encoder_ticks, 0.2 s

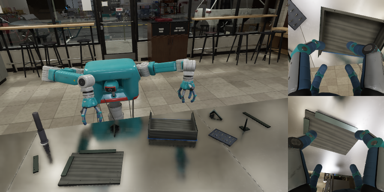R joints 111 44 -87 79 100 -80 1, 581 -132 222, 26 1 -97, 54 83 15, 97, tips 0 -56 123, 55 0 123, 0 55 123, -55 0 123. L joints 88 77 -61 77 -82 104 -30, 517 447 244, 3 -1 -100, 63 -78 3, 60, tips 0 36 123, 37 0 123, 0 -37 123, -37 0 123. Torso joints 332. Base. Camera 1491 4 793, -88 16 -45, 19 98 -3
3306,2552,1054,2943,3184,1140,2054,97,0,-56,123,55,0,123,0,55,123,-55,0,123,3046,2927,1350,2921,1118,3232,1704,60,0,36,123,37,0,123,0,-37,123,-37,0,123,332,0,0,2048

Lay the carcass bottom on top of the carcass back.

3271,2519,1025,2899,3134,1196,2111,105,0,-60,123,59,0,123,0,59,123,-59,0,123,3045,2927,1350,2921,1118,3232,1704,60,0,37,123,37,0,123,0,-37,123,-37,0,123,332,0,0,2048
